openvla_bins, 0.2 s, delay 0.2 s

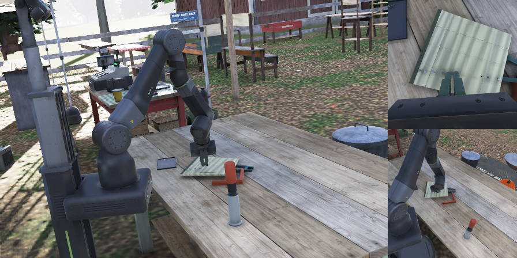R 48 154 1949, 9 72 69, 99 -12 0, 6. Base. Camera 740, -11 -96 -27

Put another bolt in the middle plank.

128 128 128 128 128 128 13 128 128 128
